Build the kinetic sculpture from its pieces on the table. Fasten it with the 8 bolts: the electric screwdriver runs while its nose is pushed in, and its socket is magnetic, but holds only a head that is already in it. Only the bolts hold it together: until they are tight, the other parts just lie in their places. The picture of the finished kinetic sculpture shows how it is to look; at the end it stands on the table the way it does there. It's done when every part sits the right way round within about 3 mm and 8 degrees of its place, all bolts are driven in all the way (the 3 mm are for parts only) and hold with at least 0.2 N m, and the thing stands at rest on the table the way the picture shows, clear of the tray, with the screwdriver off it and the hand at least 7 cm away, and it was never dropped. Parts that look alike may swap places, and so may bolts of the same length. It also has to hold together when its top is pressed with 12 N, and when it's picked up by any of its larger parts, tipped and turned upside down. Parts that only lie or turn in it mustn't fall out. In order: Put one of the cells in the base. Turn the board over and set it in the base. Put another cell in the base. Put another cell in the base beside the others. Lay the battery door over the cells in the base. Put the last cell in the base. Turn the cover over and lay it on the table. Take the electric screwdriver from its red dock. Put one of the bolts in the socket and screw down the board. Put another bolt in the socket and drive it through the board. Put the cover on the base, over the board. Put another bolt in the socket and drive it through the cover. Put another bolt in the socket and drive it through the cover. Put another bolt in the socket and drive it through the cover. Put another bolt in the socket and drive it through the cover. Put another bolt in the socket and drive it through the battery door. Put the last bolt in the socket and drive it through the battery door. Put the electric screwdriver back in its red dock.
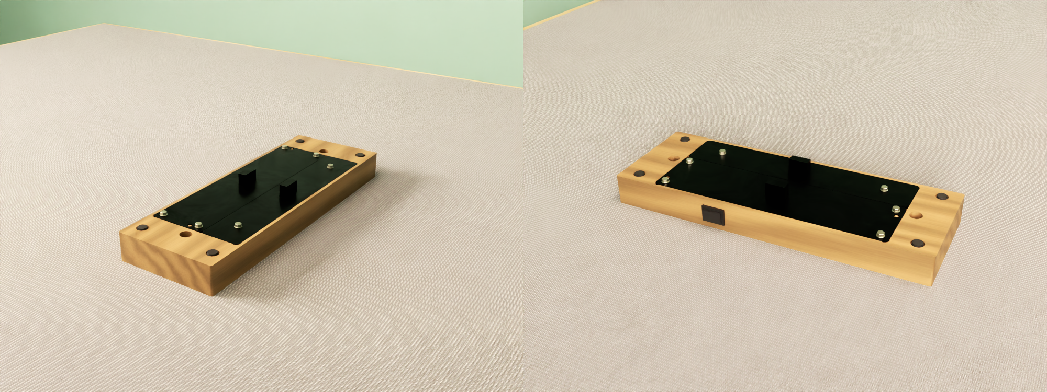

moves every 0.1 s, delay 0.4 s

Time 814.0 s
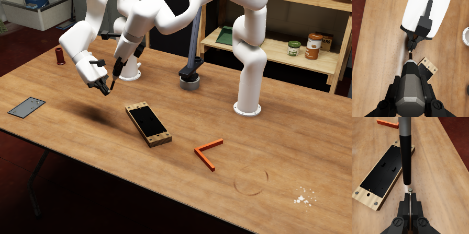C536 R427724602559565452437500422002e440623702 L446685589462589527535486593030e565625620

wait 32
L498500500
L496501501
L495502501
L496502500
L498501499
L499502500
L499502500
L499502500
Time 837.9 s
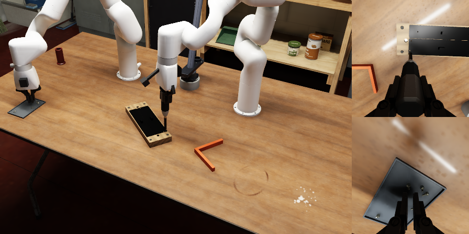C536 R330757638501600495599500511008e403635686 L490717578495600497453500588030e584623626

L499499499
hold
hold
hold
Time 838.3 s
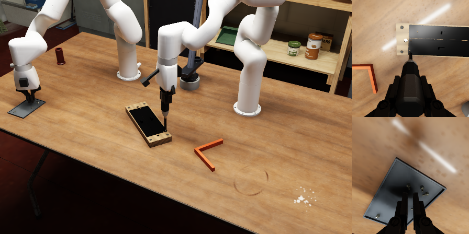C536 R330757638501600495599500511008e403635686 L490717579495600497453500588030e584623626

hold
hold
hold
hold
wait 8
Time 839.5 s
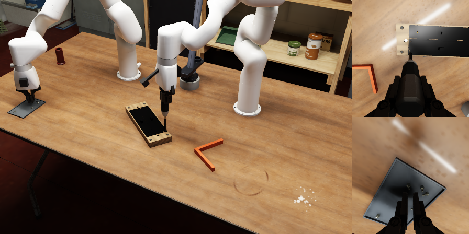C536 R330757638501600495599500511008e403635686 L489717578495600498453500588030e583623626

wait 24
R500503500
R499506500 L499499500
R499508501 L499500499
R498506500 L500502499
R499504500 L502502500
R500504500 L503502501
L503503501
R500502500 L502505501
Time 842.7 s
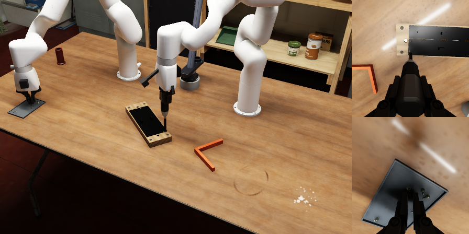C536 R330759638501600495599500511008e402636685 L489717578496600498453500588030e583623626

R499501500 L502506501
R499502500 L503507501
R500502500500500500495
R500502500
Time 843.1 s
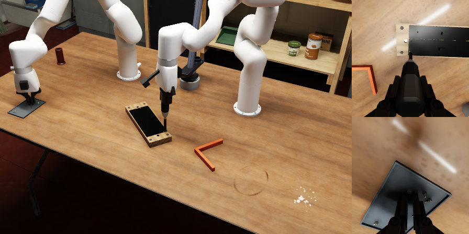C536 R330760638501600495599500511008e401637685 L490718578494600497453500588030e584623626

hold
hold
hold
hold
